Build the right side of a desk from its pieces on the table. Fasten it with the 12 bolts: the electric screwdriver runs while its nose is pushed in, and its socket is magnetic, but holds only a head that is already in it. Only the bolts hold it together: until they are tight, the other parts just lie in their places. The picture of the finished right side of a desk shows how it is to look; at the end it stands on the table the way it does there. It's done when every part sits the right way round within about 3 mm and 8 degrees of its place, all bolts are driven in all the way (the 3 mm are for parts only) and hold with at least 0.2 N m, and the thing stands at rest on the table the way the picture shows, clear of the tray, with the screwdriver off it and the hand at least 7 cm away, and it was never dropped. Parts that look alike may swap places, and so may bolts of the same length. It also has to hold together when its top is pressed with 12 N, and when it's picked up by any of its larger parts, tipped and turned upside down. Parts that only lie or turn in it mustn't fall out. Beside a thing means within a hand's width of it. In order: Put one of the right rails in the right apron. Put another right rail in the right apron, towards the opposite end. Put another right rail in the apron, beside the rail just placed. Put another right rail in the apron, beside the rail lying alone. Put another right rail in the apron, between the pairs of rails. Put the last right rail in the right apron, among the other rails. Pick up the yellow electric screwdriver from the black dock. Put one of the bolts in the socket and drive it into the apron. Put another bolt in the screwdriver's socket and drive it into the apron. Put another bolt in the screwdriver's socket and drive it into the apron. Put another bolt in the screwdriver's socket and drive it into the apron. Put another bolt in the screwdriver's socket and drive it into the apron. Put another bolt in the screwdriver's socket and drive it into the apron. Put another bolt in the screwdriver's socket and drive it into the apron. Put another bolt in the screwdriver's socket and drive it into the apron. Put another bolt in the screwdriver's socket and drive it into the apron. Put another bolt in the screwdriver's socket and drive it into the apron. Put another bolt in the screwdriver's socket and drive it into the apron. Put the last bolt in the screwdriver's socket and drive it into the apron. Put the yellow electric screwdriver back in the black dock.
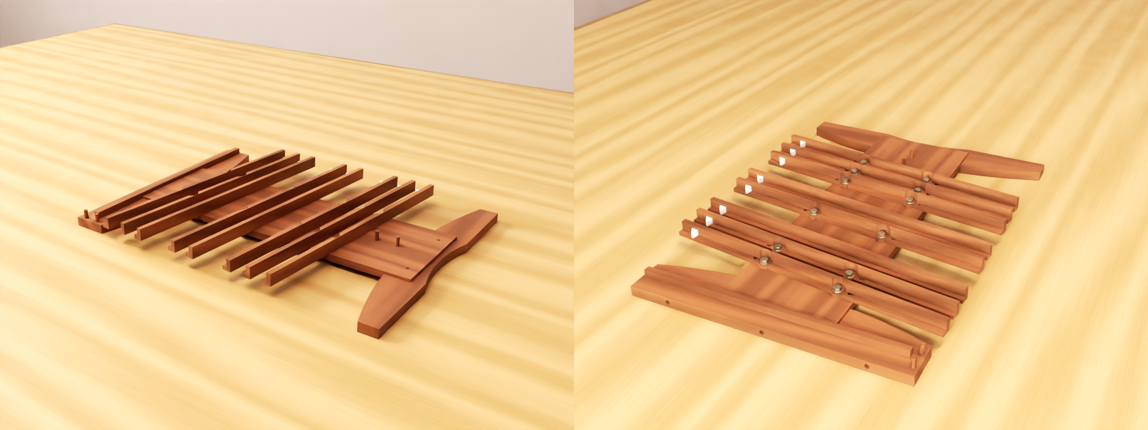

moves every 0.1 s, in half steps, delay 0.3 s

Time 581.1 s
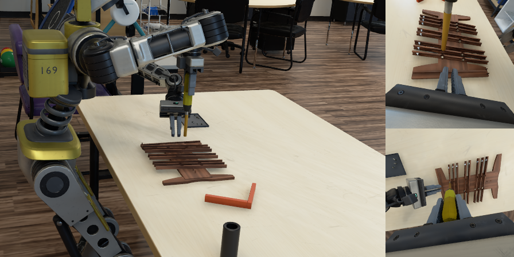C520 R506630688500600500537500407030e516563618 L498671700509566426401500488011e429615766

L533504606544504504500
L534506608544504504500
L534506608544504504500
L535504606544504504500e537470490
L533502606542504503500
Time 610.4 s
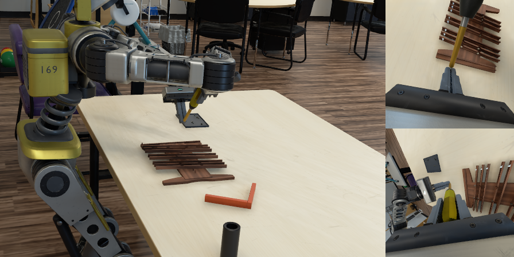C520 R514633689476577560528564429030e521585585 L503665713522581445407500463001e426604771

L503496497
L501498498
L500502500
L499502502
L499500502
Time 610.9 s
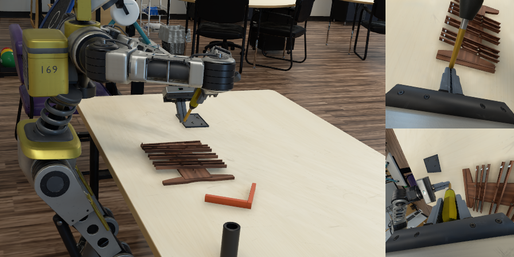C520 R514633689477576560528564429030e521585585 L503664713522580445407499463001e426604771

hold
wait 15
L497500501
L497502501
L499502502
L499502502
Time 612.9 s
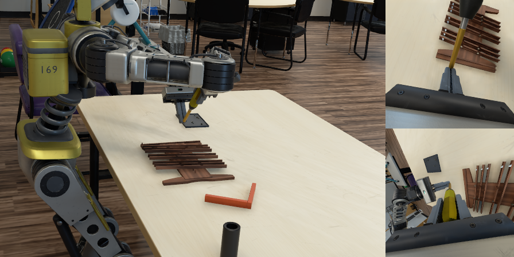C520 R514633689477576560527565429030e521585585 L503665714522580444407500463001e425605771

L499502502
hold
hold
hold
hold
hold
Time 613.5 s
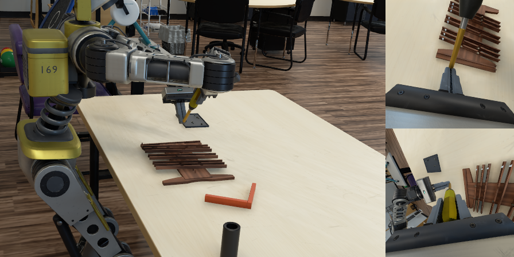C520 R514634690476576560528565429030e522585585 L503665714522579444407500463001e425605771

hold
L499500502
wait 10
L500502500500500500514
L500502500500500500508
hold
hold
hold
R501496498 L498498504
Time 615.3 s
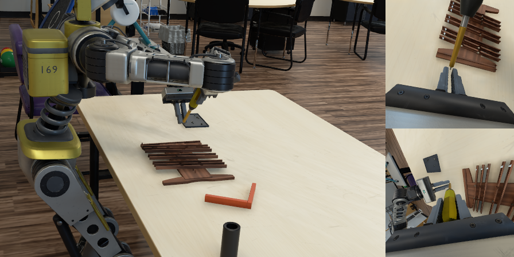C520 R514634689476577560528564429030e522585585 L503666714522580444407500463009e425605771

R502494496500500500500 L494498508
R501490494494500498500 L492498509498502499500
R498488490487500494500 L488500503496506500500
R490490489471500487500 L485504480488514497500
R484492487455500483500 L483510454482520497500
R478492486442500477500 L483518428476524494500
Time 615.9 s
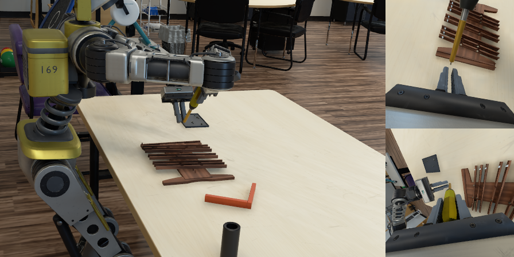C520 R514632688478579557528562427030e521584585 L501665716522579443407500464009e424605771

R478496486437500475500 L485520418475526493491
R481500489447500477500 L486522431478522495500
R486504492461500483500e478464576 L490520452485514496500
R493508495479500493500 L496514474493506497500
R499506497493500497500 L499508491
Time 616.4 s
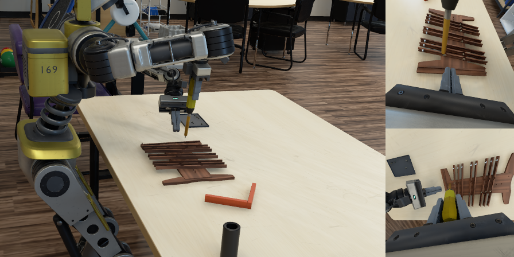C520 R509631685495599514537515408030e520568603 L497669700512566426401499484000e426612768

R499504497498500499500
hold
R499498502
hold
hold
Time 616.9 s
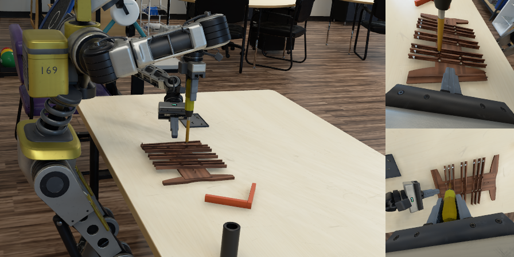C520 R508633683501600500537500407030e517564614 L496672695509562422401500488000e428617766

hold
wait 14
R500500500
R500502500 L500504500
R500506500 L500510500
R498508499 L500514500
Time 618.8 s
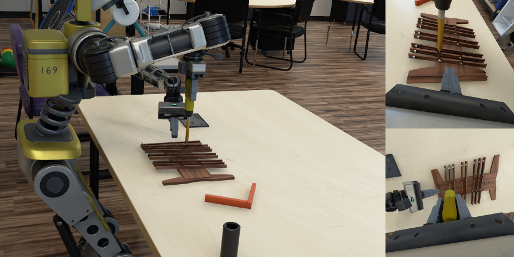C520 R508633684501600500537500407030e517564614 L496672695509562422401500488000e428617766

R498510499 L500514500
R500512500 L500512500
R500510500 L500510500
R500508500
R500504500
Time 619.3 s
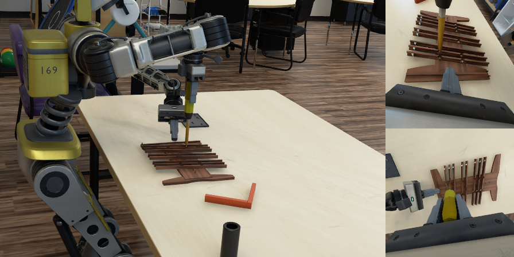C520 R508635684501600500537500407030e518565614 L496675695509562422401500488000e428618765

R500502500
R500500500
R500500500
hold
hold
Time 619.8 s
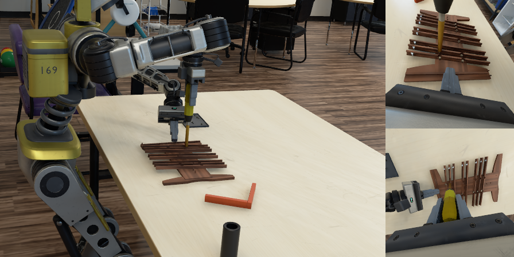C520 R508637684501600500537500407030e518566614 L496675696509562422401500488000e428618765

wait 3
R500500500
R500504500
R500508500
R500510500
R500512500
R500512500
hold
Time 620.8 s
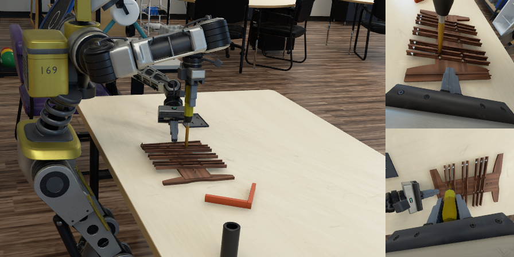C520 R508638684501600500537500407030e518566615 L496675696510562422401500488000e428618765

R500510500
hold
R501510498
R501510498500500500500
hold
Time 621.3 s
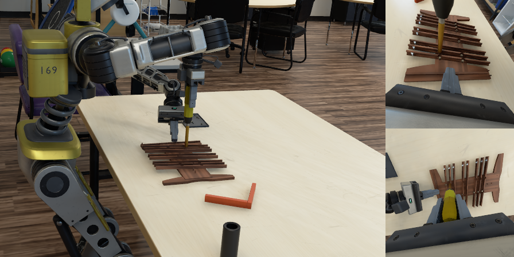C520 R508639684501600500537500407030e518567615 L496675696510562422401500488000e428618765

hold
hold
hold
hold
hold
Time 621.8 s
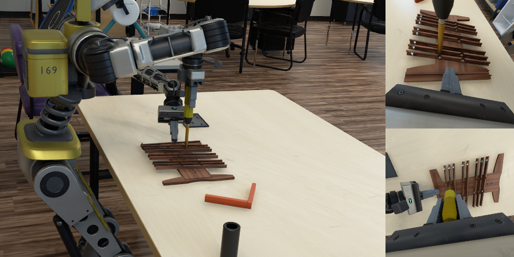C520 R508639684501600500537500407030e518567615 L496675696510562422401500488000e428618765

hold
R501510498
hold
hold
hold
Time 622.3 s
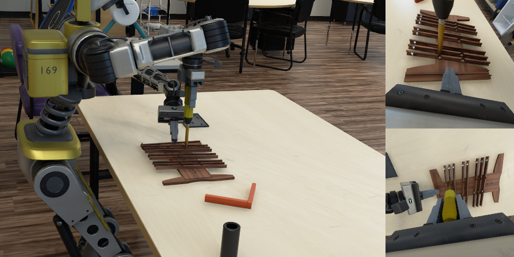C520 R508639684501600500537500407030e518567615 L496675696510562422401500488000e428618765

hold
hold
hold
hold
R502508501
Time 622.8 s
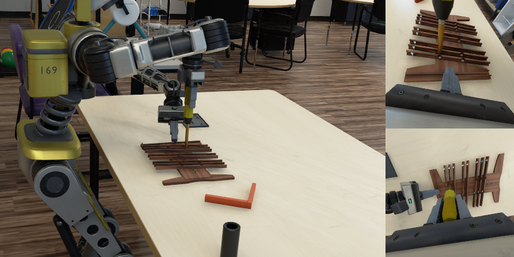C520 R508639684501600500537500407030e518567615 L496675696510562422401500488000e428618765

hold
hold
R501510498
hold
hold
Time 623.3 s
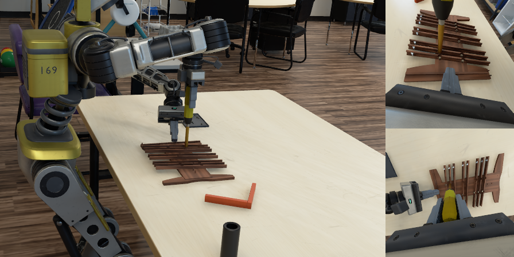C520 R508639684501600500537500407030e518567615 L496675696510562422401500488000e428618765

hold
hold
R501510498
hold
hold
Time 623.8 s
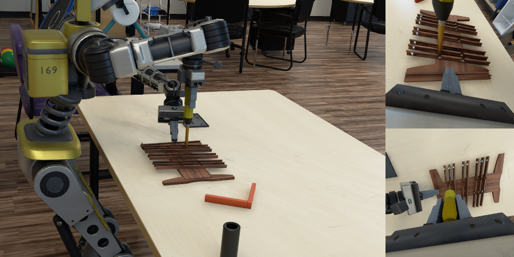C520 R508640684501600500537500407030e518567615 L496675696510562422401500488000e428618765

hold
hold
hold
R500510500
hold
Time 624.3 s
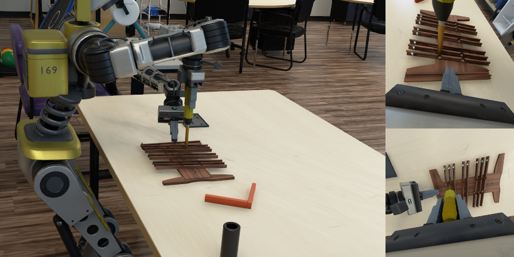C520 R508640684501600500537500407030e518567615 L496675696510562422401500488000e428618765

hold
R501508498
hold
hold
R501510498
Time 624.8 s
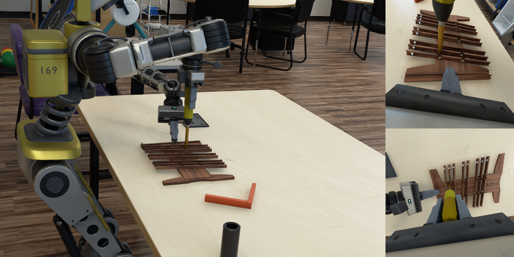C520 R508640684501600500537500407030e518567615 L496675696510562422401500488000e428618765

hold
hold
hold
hold
hold
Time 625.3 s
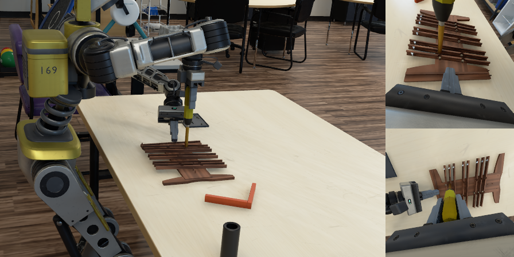C520 R508640684501600500537500407030e518567615 L496675696510562422401500488000e428618765

hold
hold
hold
hold
hold
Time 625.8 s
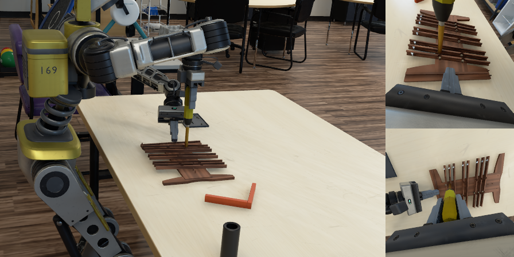C520 R508640684501600500537500407030e518567615 L496675696510562422401500488000e428618765

hold
hold
hold
hold
hold
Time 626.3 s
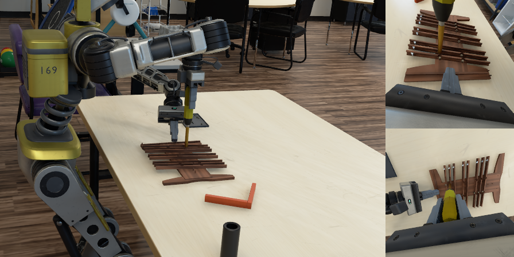C520 R508640684501600500537500407030e518567615 L496675696510562422401500488000e428618765

hold
hold
hold
hold
hold
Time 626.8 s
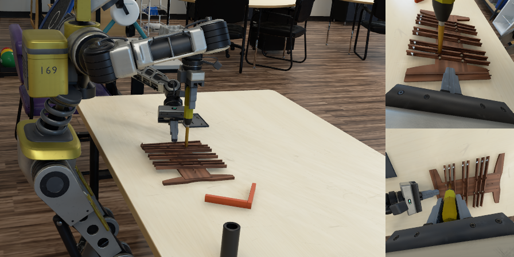C520 R508640684501600500537500407030e518567615 L496675696510562422401500488000e428618765

hold
hold
hold
hold
hold
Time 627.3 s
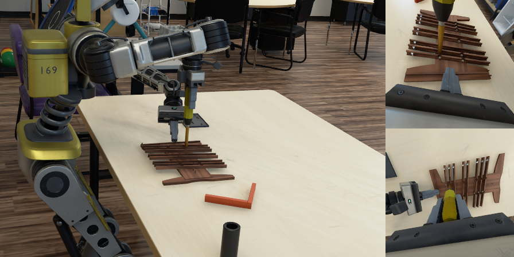C520 R508640684501600500537500407030e518567615 L496675696510562422401500488000e428618765

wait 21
R501508498
R501506498
R501502498
R501494498
R501484498
R501472498
R499458497
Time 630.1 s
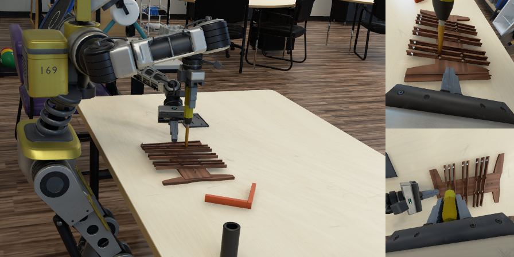C520 R508639684501600500537500407030e518567615 L496675696510562422401500488000e428618765

R498462499 L500498500
R500470500 L500494500
R499482502 L501484503502496505500
R499490502 L503476508503492512514e505476509
L506476518504480526509
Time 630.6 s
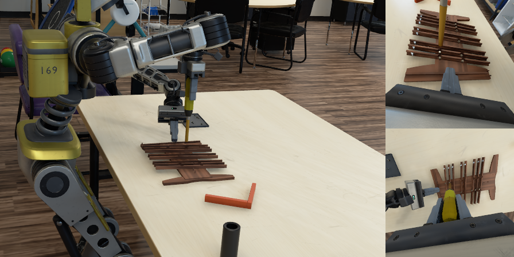C520 R508632683501600500537500407030e517564614 L496675695509562422401500488000e428618765

L510480528508468538500
L513490536511456550500
L515498541513448556500
L516502544514442558500
L518502545515440556500
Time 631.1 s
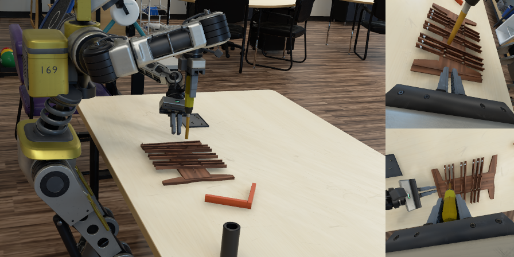C520 R508630684501600500537500407030e517563614 L498670700509568427407479469008e429613767

L519500543514438554500
L516500544515436550500
L514500543516432548500e517466501
L515500546517430546500
L515502546516430544500
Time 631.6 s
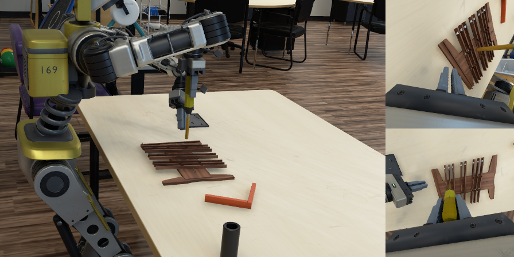C520 R508630683501600500537500407030e517563614 L502670711507579439451449429008e434605768

L513504545515428541500
L513502545517426538500
L513502547518426534500
L515500546519424532500
L517500546518422529500
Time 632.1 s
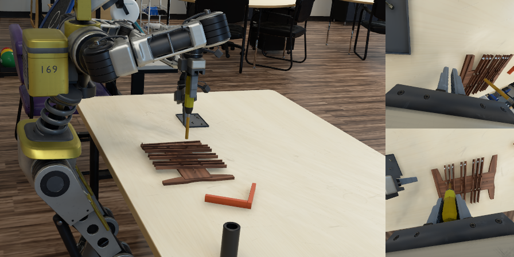C520 R508630683501600500537500407030e517562614 L506670724505590457533458416008e438598768

L515500546518422525500e521476492
L515502546518422523500
L515500546520420519500
L513502545519420517500
L513500545519422512500
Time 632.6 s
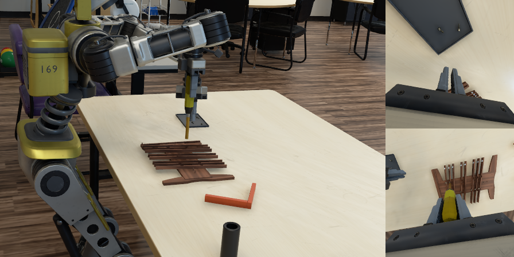C520 R508630684501600500537500407030e517562614 L511670737503597476589486457008e442592766

L514502543519424511500
L514504534517436507500
L509510525512452503500
L504510515508470501500
L501510507504486500500
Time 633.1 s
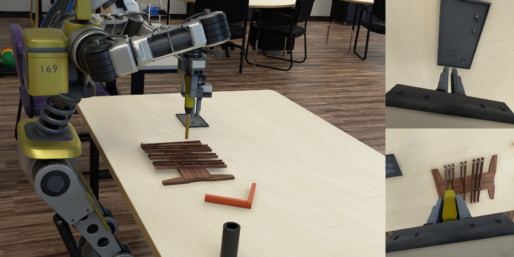C520 R508630683501600500537500407030e517562614 L514671749501600495596501526008e448589763

L501506503502496501500
hold
L501500498500500500500
hold
hold
